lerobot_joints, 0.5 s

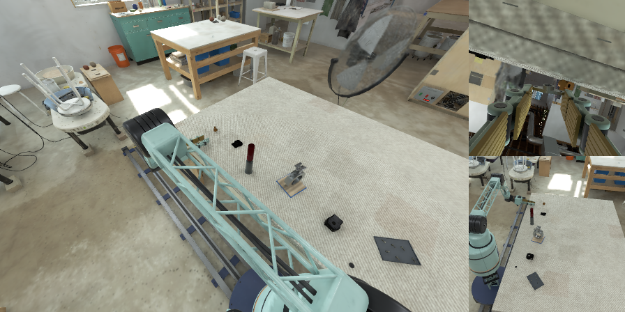R joints -58 81 70 -85 83 -39, 794 598 38, 83 -53 -15, 51 84 -16, 45. Torso joints 155. Base. Head 12 50. Camera 55 226 820, 63 13 -77, 21 -98 0
{"j1.pos": -58.2, "j2.pos": 81.0, "j3.pos": 70.0, "j4.pos": -85.0, "j5.pos": 82.7, "j6.pos": -38.7, "grip.pos": 26, "t1.pos": 155.0, "forward.pos": 0.0, "left.pos": 0.0, "turn_left.pos": 0.0, "pan.pos": 12.0, "tilt.pos": 50.1}

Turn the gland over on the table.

{"j1.pos": -58.2, "j2.pos": 82.5, "j3.pos": 79.3, "j4.pos": -100.5, "j5.pos": 86.5, "j6.pos": -18.5, "grip.pos": 20, "t1.pos": 155.0, "forward.pos": 0.0, "left.pos": 0.0, "turn_left.pos": 0.0, "pan.pos": 12.0, "tilt.pos": 50.1}
